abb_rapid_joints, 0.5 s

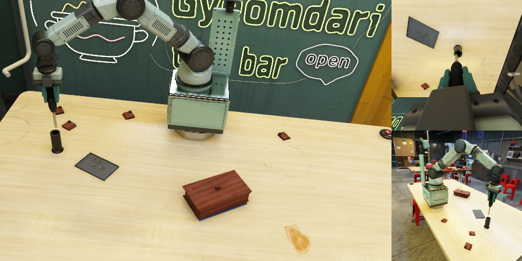R joints 63 44 -5 77 4 59 -79, 240 -555 1017, 0 0 -100, 19 -98 0, 29. Camera 1511 -35 1917, -79 2 -61, -4 99 9
MoveAbsJ [62.6,44.1,-5.2,77.3,4.3,58.7,-79.1], vmax, fine, tool0;
g_MoveTo 29.2;

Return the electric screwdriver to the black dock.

MoveAbsJ [63.2,51.1,-4.6,78.5,4.6,50.3,-79.6], vmax, fine, tool0;
g_MoveTo 0.0;
